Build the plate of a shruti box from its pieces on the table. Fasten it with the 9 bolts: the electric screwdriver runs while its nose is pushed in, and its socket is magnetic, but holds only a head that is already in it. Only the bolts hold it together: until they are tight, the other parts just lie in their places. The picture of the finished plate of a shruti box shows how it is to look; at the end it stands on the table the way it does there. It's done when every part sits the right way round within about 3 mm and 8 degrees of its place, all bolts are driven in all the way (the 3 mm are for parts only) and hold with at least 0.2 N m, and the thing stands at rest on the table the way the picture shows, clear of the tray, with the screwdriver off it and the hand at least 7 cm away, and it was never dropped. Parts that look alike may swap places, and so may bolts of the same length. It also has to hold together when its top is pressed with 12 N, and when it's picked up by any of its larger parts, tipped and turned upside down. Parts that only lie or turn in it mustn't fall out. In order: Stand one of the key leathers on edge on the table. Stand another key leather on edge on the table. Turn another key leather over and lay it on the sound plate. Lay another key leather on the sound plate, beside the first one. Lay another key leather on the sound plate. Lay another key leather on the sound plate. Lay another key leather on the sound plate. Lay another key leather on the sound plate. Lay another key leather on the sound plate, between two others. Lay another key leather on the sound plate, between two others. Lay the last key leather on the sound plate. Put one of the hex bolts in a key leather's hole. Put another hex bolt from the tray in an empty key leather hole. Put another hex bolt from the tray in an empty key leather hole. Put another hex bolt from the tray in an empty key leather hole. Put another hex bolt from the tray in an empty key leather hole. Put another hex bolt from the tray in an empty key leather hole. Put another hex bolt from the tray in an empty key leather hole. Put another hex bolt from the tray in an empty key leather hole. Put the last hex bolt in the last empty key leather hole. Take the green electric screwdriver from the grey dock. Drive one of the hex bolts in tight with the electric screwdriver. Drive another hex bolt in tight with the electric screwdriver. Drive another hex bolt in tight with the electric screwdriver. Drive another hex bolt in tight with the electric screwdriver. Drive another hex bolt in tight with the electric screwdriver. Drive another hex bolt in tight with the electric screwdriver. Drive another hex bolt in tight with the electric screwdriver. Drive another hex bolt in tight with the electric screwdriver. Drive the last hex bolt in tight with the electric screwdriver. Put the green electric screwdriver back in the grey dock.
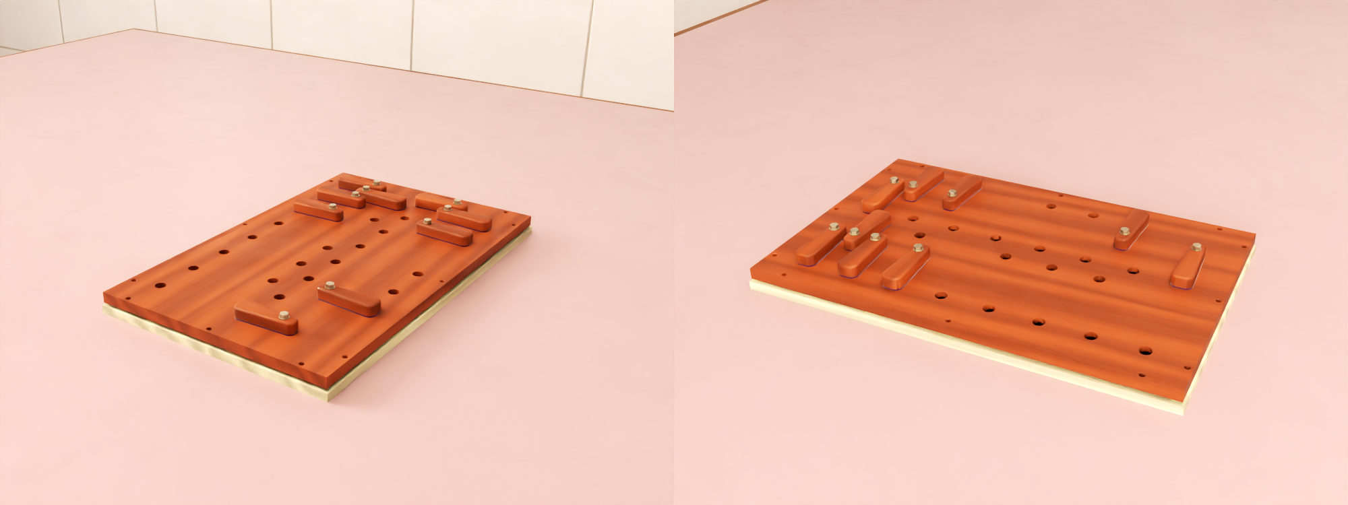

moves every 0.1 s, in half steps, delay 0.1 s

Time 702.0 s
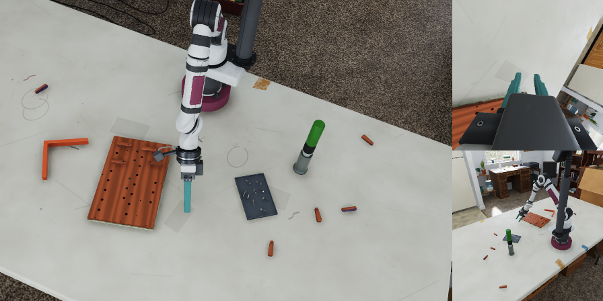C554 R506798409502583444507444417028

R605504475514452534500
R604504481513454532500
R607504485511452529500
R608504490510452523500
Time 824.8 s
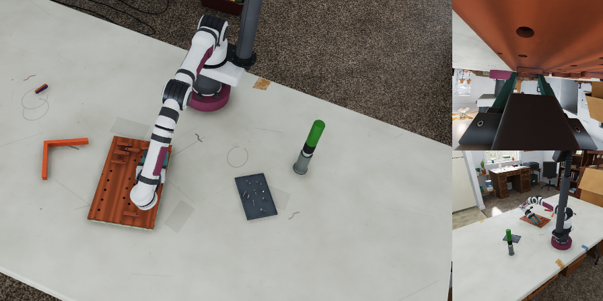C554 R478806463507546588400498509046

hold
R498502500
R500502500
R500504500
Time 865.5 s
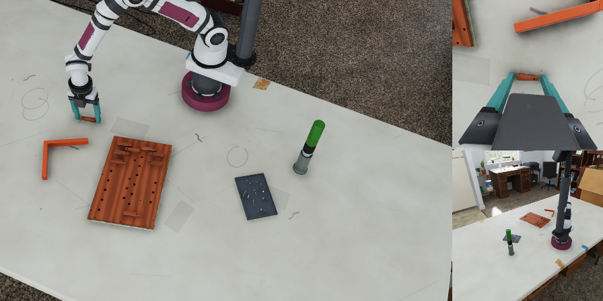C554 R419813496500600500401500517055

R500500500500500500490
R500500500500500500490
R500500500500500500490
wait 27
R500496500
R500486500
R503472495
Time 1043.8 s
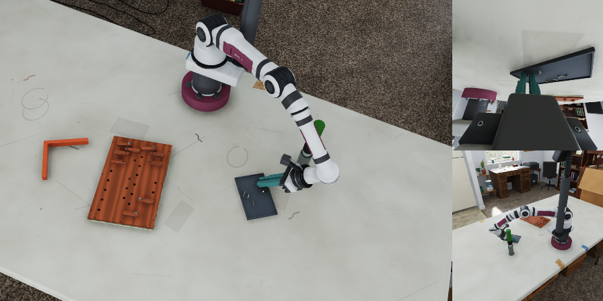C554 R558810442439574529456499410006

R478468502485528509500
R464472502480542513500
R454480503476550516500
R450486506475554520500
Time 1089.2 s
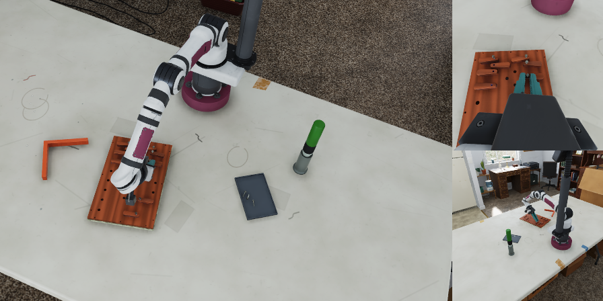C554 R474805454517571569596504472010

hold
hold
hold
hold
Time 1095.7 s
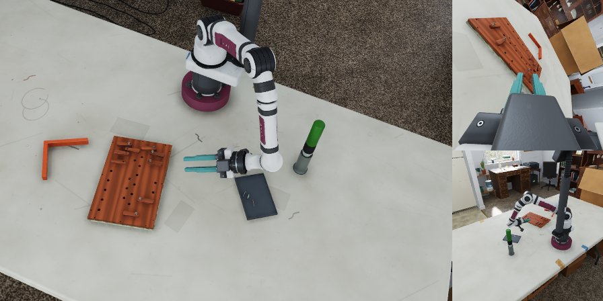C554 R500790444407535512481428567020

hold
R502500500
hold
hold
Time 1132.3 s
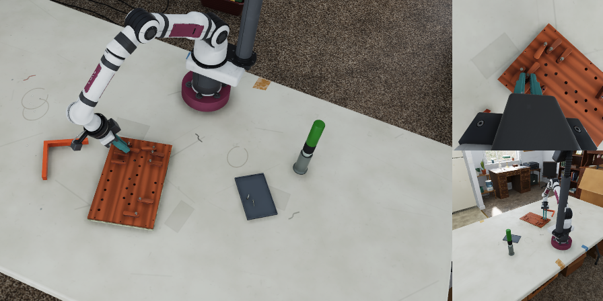C554 R455805465539590520547499412010

R515468491494496501500
R533468478484488501500
R557474462471480499500
R577484451462474500510
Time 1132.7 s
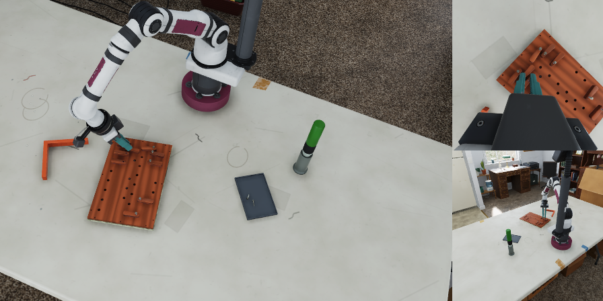C554 R459800463538591517551495414010

R591492447458470501500
R595496448456468503500
R597500450456468505500
R597502452457470507500
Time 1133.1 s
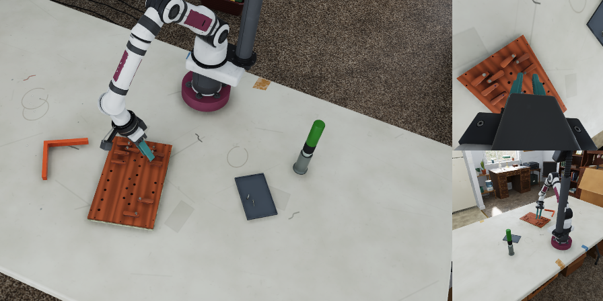C554 R476798452534594498568474431020

R596502456459470509500
R591500461461472510500
R582502466465476510500
R572502470469478509500
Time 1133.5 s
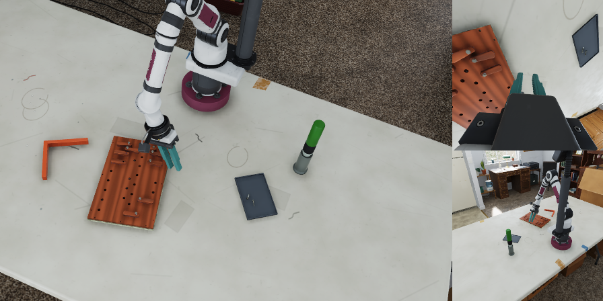C554 R497798443530593478582463457020

R565502473473480508500
R559502476477482508500
R556502481479484507500
R552502481479486507500
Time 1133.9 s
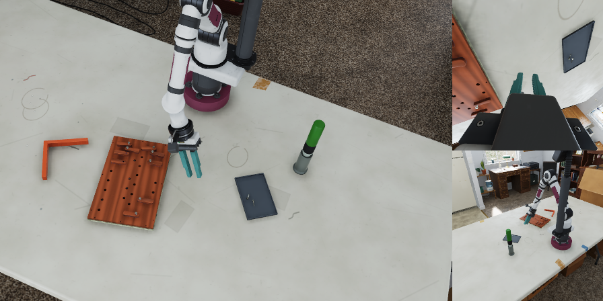C554 R510799438528589464590463477020

R550502482481486507500
R550504482481486509500
R550504484479486509500
R550504484480486511500
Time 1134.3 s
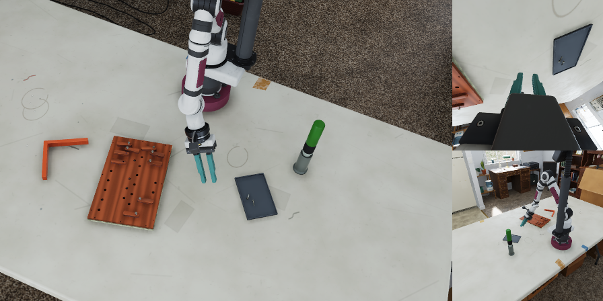C554 R521799434526586455594467491020

R554504483480486511500
R560504482478486514500
R566506481476484514500
R574508482475482518500
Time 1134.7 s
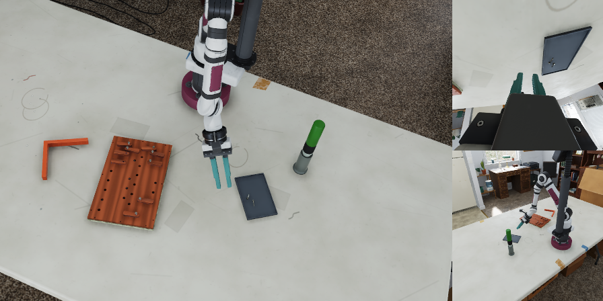C554 R533800430523580445597475505020

R580512481471482521500
R582518483471482521500
R567522487477486518500
R545524491484490511500
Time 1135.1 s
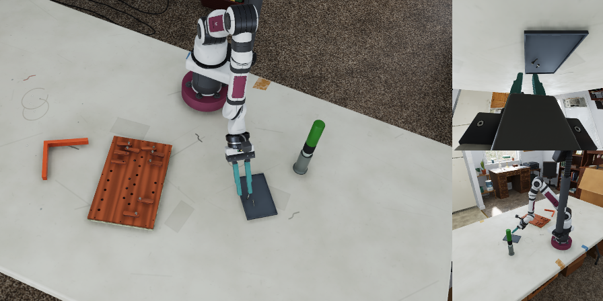C554 R549803427520572433598492520020

R521520494493494505500
R508510499
hold
hold
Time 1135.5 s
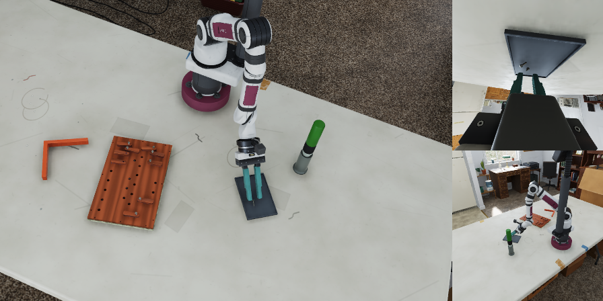C554 R555807426519568429597499525020

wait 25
R500500500498500500490
R500502500
R500506500
R500510498500502500500
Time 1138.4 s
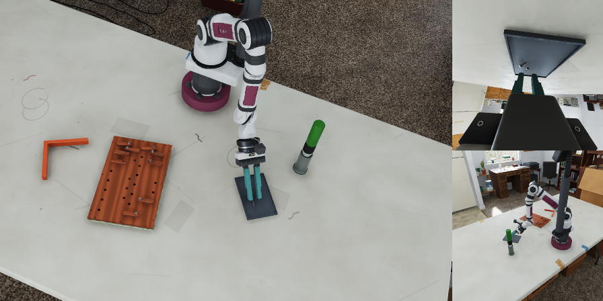C554 R555807426519568429597499525010

R500512498
R500512500
R500510500500502500500
R500508500
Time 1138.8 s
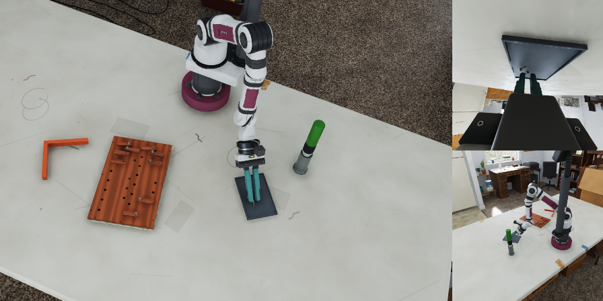C554 R555809425518568429597499525010

R500506500
R500504500
hold
R500504500502500500490
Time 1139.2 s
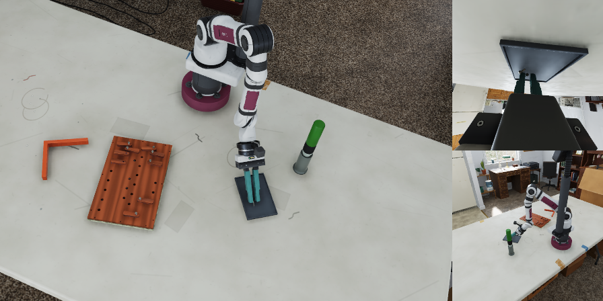C554 R555811425518568428597499524010

hold
hold
R500502500500500500500
hold
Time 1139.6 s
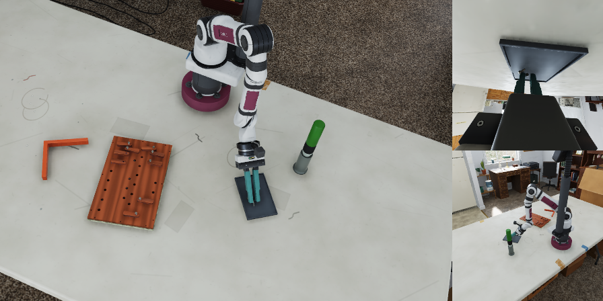C554 R555811425518568429597499524010

hold
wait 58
R498496500
R496482501500500500500
R486464502499502492500
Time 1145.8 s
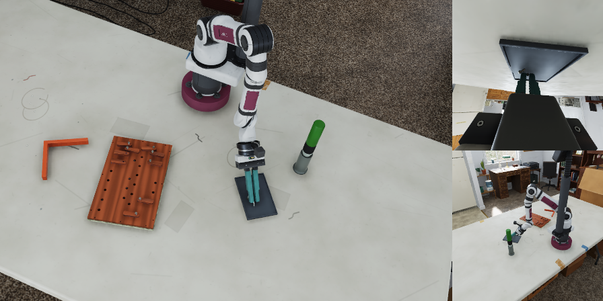C554 R555810425518568429597499524006

R466446505497506480500
R443442509499510468500
R421452513505514455500
R408466517507518446500
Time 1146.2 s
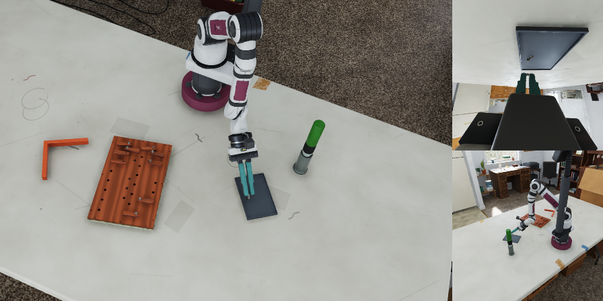C554 R548800427524564427597487520006

R404478522511520442500
R405484524512520439500
R405488526512520437500
R405490526510514438500
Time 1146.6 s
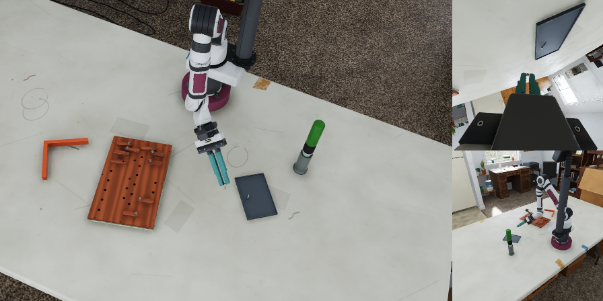C554 R531795430538558428588452508006

R405490526508508440500
R404490530509496446500
R404490532507484458500
R405492536510470476500
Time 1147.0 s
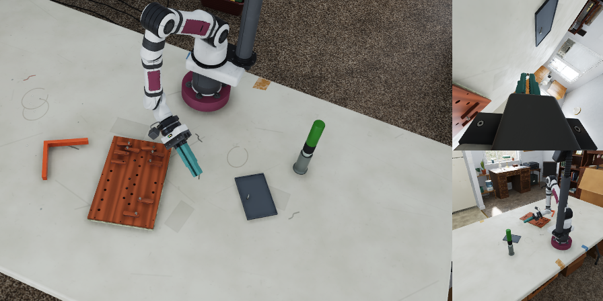C554 R511792435554543428559419497006

R405494538513456496500
R411498537518448513500
R423498535524448524500
R432500531530452534500
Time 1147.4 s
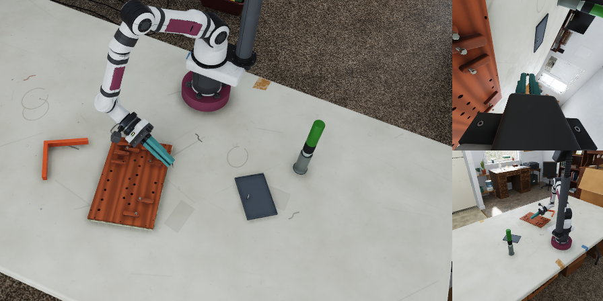C554 R489790444577542452549413504006

R438500528534456537500
R441502526537460541500
R445502525539462540500
R449504524541466542500
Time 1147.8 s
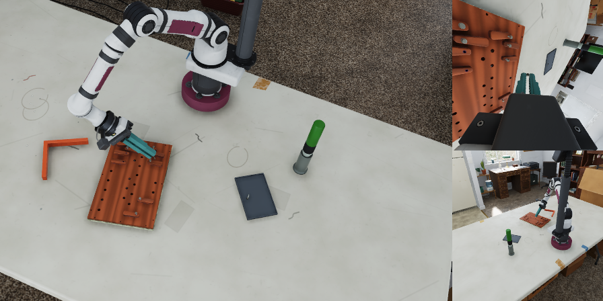C554 R477790450575564485566425504006

R452506526542470544500
R452508526542474546500
R451514524544476546500
R455522524544478546500
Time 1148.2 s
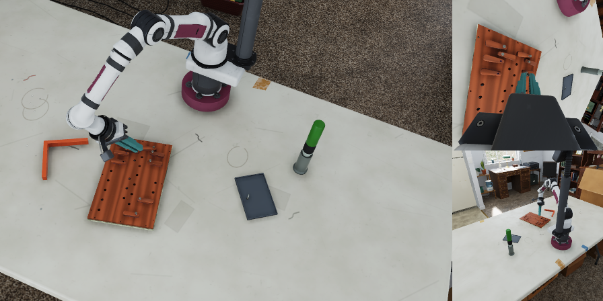C554 R465791456548584526586450502006

R459532523541478542500
R468536517534482533500
R483538509521490519500
R492532503510496509500
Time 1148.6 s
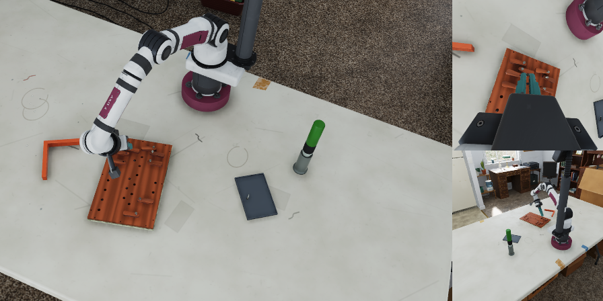C554 R457797461519581555597475504006

R498516500503498504500
R500504498
hold
hold
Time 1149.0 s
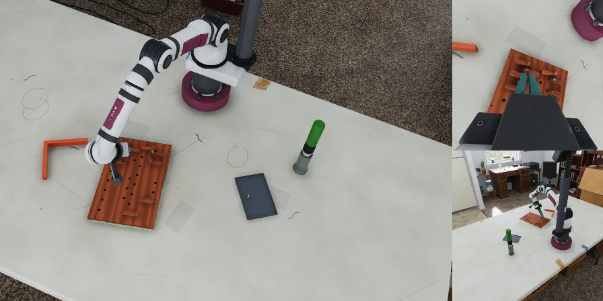C554 R456801461515580559598478505006

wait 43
R500502500
R498506500500502502500
R498508500
R500506500
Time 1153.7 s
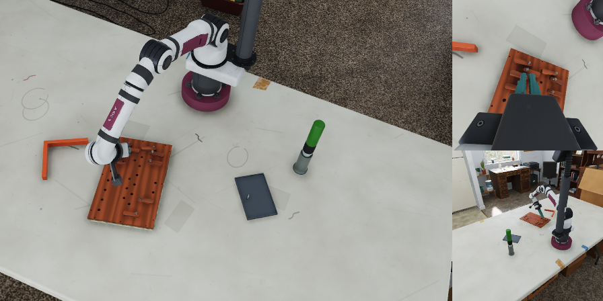C554 R456801461515580558598479505006

R500504500
hold
R498502500
hold
